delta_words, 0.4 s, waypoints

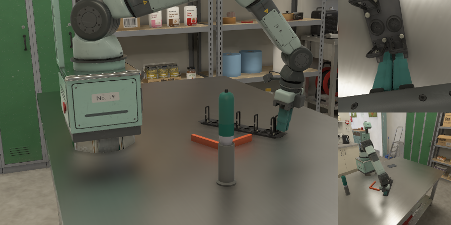R 339 415 1335, -12 98 13, 65 -2 76, 6. Camera 449, -1 26 97, 100 3 0

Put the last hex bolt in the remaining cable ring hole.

R left 2 down 6 away 2 tipaway 0 close 6
